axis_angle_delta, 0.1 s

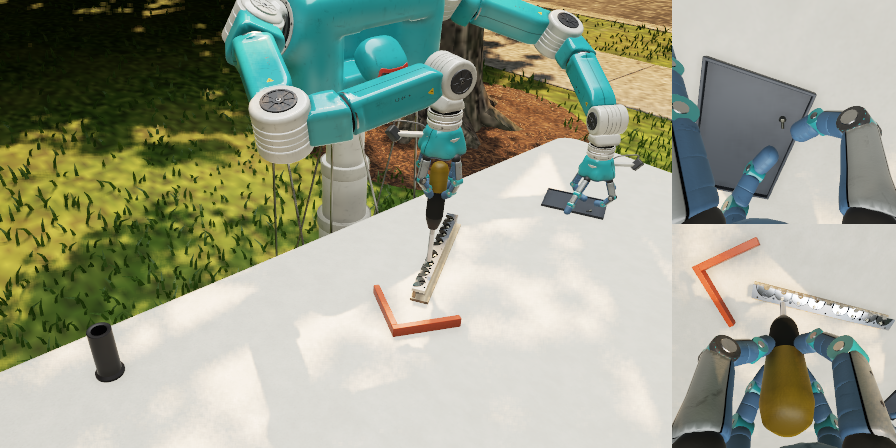R 417 -146 224, -1 2 -100, 7 100 2, 26, tips 0 -19 123, 21 0 123, 0 21 123, -19 0 123. L 486 373 28, 5 1 -100, 100 -8 5, 19, tips 0 17 111, 96 0 109, 0 -16 111, -96 0 108. Base. Camera 1002 -911 734, -64 56 -53, 66 75 0

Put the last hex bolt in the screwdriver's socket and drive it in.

right position: 0.0 0.0 0.1; gripper: 1.1; thumb: 0.0 2.4 -1.4; index: -3.2 -0.6 -2.0; middle: -0.1 -3.4 -2.3; ring: 3.3 -0.6 -2.2
left position: -0.1 0.0 -0.5; rotation: -0.11 -0.08 -0.99 1.6; thumb: 0.0 0.0 0.0; index: 0.0 0.0 -0.1; middle: 0.0 0.0 0.0; ring: 0.0 0.0 0.0
base: 0.0 0.0 0.0
